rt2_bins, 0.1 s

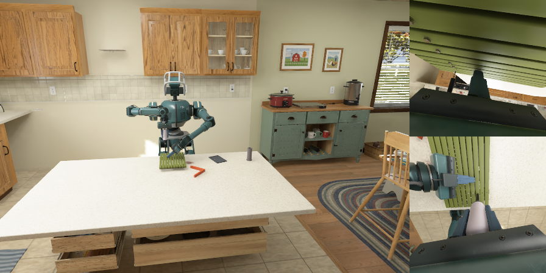R 451 -108 966, 0 0 -100, 18 -98 1, 33. L 508 -85 811, -11 -74 -67, 99 -14 0, 0. Base. Camera 2499 -86 1568, -95 14 -29, 15 99 0

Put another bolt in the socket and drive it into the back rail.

0 128 129 126 128 128 128 252 128 128 128 128 128 128 255 128 128 128
